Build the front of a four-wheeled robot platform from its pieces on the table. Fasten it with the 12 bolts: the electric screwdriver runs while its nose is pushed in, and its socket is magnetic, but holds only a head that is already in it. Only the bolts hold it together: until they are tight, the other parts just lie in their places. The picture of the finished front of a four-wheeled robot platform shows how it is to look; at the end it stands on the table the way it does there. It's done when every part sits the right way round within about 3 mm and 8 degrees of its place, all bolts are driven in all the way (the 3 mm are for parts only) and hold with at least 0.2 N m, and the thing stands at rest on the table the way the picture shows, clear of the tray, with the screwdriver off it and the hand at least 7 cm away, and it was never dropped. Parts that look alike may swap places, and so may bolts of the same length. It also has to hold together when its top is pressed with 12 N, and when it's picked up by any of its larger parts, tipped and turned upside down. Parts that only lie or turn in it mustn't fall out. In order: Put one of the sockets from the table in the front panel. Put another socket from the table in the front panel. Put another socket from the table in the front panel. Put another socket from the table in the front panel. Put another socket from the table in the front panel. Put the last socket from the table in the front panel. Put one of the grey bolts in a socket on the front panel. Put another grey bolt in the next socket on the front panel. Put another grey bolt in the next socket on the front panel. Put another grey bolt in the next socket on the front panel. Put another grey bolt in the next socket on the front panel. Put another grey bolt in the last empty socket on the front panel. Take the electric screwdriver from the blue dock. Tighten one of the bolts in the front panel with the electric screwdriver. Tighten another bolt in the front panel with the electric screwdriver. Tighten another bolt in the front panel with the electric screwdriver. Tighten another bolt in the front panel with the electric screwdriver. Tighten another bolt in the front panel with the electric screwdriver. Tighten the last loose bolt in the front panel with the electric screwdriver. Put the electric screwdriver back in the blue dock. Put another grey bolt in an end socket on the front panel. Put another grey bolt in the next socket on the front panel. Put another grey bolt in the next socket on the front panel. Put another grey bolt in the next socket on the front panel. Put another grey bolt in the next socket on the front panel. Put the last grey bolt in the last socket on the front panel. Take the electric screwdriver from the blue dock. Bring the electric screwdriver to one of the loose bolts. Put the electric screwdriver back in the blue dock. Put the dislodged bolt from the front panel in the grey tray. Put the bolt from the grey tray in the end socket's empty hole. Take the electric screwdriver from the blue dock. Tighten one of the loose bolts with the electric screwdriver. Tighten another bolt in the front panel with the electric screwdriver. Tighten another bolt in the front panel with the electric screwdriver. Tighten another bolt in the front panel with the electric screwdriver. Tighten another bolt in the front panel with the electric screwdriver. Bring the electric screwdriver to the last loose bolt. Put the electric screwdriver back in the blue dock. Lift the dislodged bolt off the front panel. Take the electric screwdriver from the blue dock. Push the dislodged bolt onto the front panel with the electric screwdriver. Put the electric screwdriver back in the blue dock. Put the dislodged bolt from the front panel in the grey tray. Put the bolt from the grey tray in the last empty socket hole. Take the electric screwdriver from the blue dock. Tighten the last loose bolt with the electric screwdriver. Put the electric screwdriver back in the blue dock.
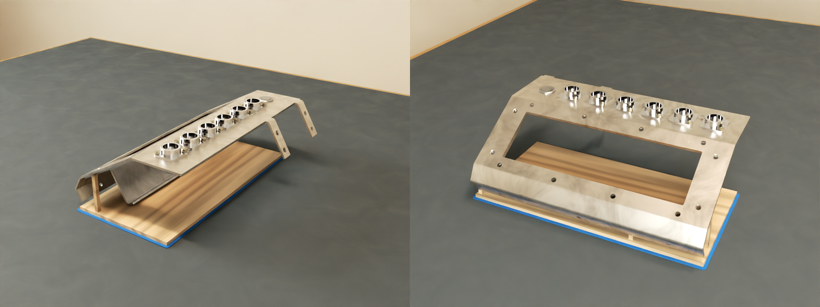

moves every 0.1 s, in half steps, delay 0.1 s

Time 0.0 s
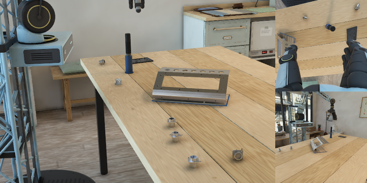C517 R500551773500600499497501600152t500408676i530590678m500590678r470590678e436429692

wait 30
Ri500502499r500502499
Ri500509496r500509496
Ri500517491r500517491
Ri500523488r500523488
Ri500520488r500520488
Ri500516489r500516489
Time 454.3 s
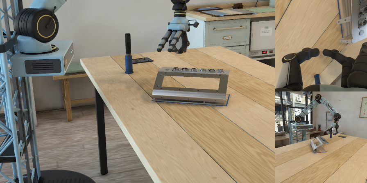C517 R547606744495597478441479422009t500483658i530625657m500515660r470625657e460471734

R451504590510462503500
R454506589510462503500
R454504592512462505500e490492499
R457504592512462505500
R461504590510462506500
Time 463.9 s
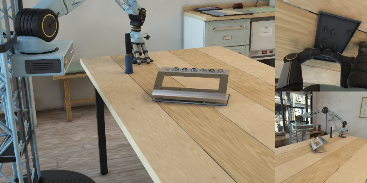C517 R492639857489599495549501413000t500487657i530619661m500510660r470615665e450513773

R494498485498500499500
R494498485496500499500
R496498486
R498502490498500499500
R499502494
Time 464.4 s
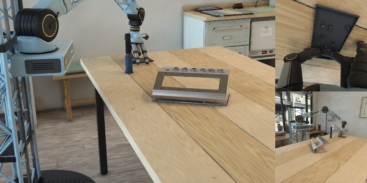C517 R491639854490599492549498413000t500487657i530615665m500510660r470614665e449510772

R498502499m500499500
Rt500499500i500501500m500501500
hold
Rt500498500
Ri500501499m500502500
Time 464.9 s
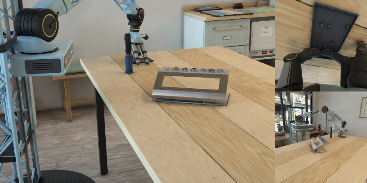C517 R491639853491599492549498413001t500486657i530616665m500510660r470614665e449510773

Rt500497500i500502499m500503500
Rt500498500m500503500
Ri500499500r500501500
Rt500499500i500503497m500502500r500505496
Ri500503497r500505495
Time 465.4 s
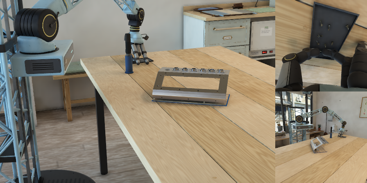C517 R491640853491599492549498413006t500484658i530616664m500514660r470615665e449510772

Ri500505496r500505496
R500498497i500505496
R500492497i500506495
R500486500i500506495r500503497
R500488500r500503497
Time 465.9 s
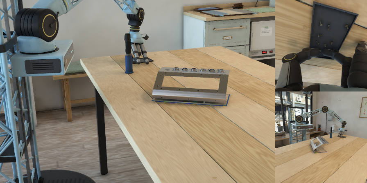C517 R491639853491599492549498413008t500483657i530618663m500515660r470620661e449509772

R500494500i500505496r500504497
Ri500503497
Ri500503497
Ri500503497
Ri500505496
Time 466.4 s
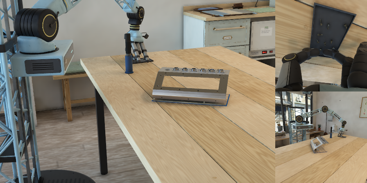C517 R491637853491599492549498413008t500483657i530621660m500515660r470623658e448509772

Rr500501499
Ri500503497
hold
R492494494500498500500e504488493
R480486486500496500500
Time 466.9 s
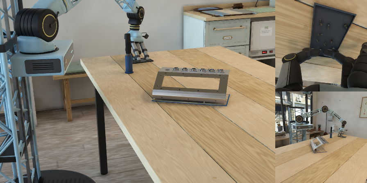C517 R491637853491599492549498413008t500483657i530625657m500515660r470624657e448509772

R467480477500492500500
R456480471500490500500
R462484476500492500500
R474488481
R488494490
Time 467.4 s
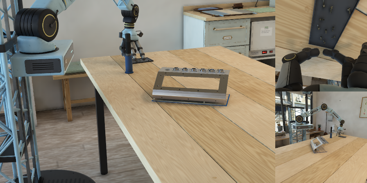C517 R482633848491599492555498416008t500483657i530625657m500515660r470625657e445498768

hold
hold
hold
hold
hold
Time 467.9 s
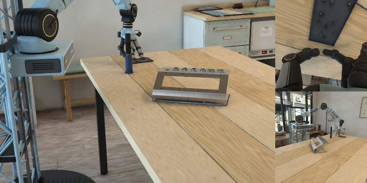C517 R481633846491599492555498417008t500483657i530625657m500515660r470625657e444496768

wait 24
R505502504
R515506510
R529510519500498500500
R539512528
R539510528
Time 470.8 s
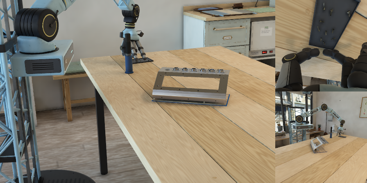C517 R485634849491599491556498417008t500483657i530625657m500515660r470625657e446500769

R529508519
R515502510
hold
hold
hold
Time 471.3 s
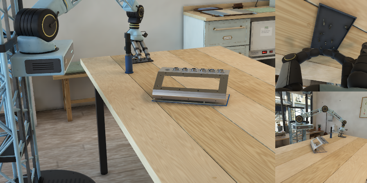C517 R490635853491599491556498417008t500483657i530625657m500515660r470625657e449508771

hold
R500500500
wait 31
R501504498i500499501m500499499
R503512500t500501500i500495504m500498499r500496504
R503518500i500493506r500493506
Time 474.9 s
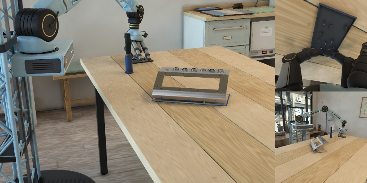C517 R491636853491599492556498417008t500483657i530625657m500514660r470625657e449508771

R501516498i500493506
R501512498i500494505m500499500r500497503
R500508500m500499500r500497502
Rt500501500i500497502r500497502
R498502499t500500501i500506495m500501501r500506494
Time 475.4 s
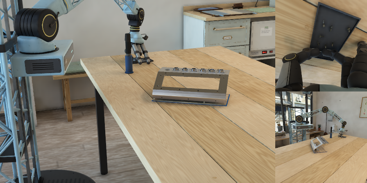C517 R491640853491599492556498417005t500484657i530617664m500513659r470617663e450511772

Ri500507495m500501501
Ri500508494
R500500500i500505496
Ri500502498
hold
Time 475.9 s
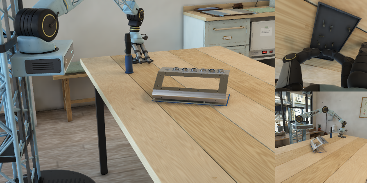C517 R491640853491599492556498417005t500485658i530625657m500513660r470624657e450510772

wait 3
Rt500501500i500502498m500498500
Rt500504500m500495500
hold
R500500500t500504500m500495500
Rt500499500i500502498m500499499
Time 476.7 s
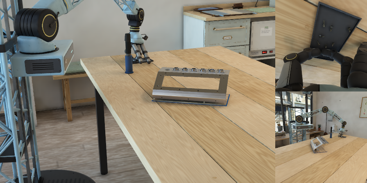C517 R491640853491599492556498417000t500487658i530622659m500510660r470624657e450511772

Rt500500499i500500499m500499498r500499502
Ri500499501r500498503
Rt500501499i500499501m500498499r500495504
Rt500501500r500494505
Ri500499500r500495504
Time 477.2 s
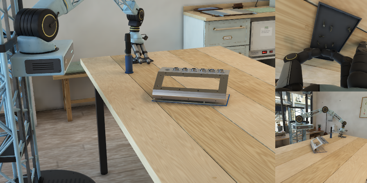C517 R491640853491599492556498417000t500487657i530619662m500510659r470622659e450511772

Rr500494504
hold
Ri500496503
Ri500497503
Ri500499501m500499500r500501499
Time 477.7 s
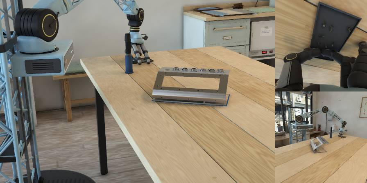C517 R491640853491599492556498417000t500487657i530618662m500510660r470614665e450511772

Rt500499500i500501499m500501500r500502499
hold
Rt500498500m500502500
Rt500498500
Rt500498500m500502500
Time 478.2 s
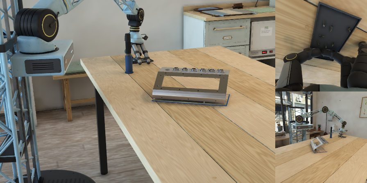C517 R491640853491599492556498417001t500486657i530618662m500510660r470616664e450511772

Rt500498500
Rt500498500
R500492500t500496500m500502500
R500484500
R498474499501500498500t500499500i500502498m500502500r500503498
R495472496503498497500i500504497r500506496
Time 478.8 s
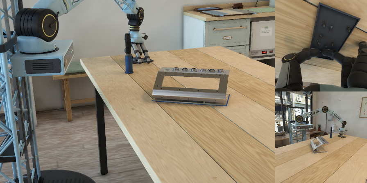C517 R491638854491599492556498417007t500482657i530618662m500513660r470616664e450510772

R488476490505498494500i500505496m500501500r500506495
R477484484505500494500i500504497r500505496
R471490481505500494500i500502498r500503497
R470494480506500492500t500500501
R471496481505500494500i500501499
